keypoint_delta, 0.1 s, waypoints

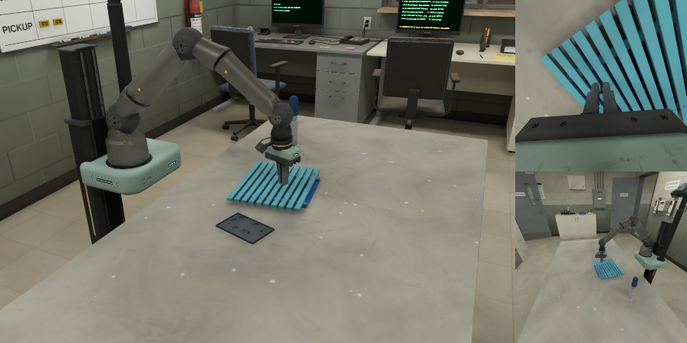R 73 657 1339, 5 100 3, -71 1 70, 6. Base. Camera 725, -1 42 91, 100 2 0

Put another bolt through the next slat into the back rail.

R521505526531488559535488545 B500500500
